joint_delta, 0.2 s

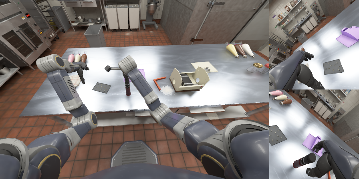R joints -18 45 -20 85 -7 -97 34, 554 16 202, 0 0 -100, 100 -2 0, 64, tips 15 7 125, 24 86 125, 6 86 125, -10 40 66, -21 39 59. L joints 8 41 10 99 6 -99 -15, 564 291 244, 10 0 -100, -100 1 -10, 96, tips 15 12 123, 21 -106 124, 4 -106 125, -13 -107 122, -28 -104 102. Torso joints 580. Base. Camera 108 -4 672, 59 -4 -80, -7 -100 0

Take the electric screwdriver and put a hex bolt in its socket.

R505465497498497540504499t501501500i500500500m500500500r500500500l500500500 Lt500500500 B500500500
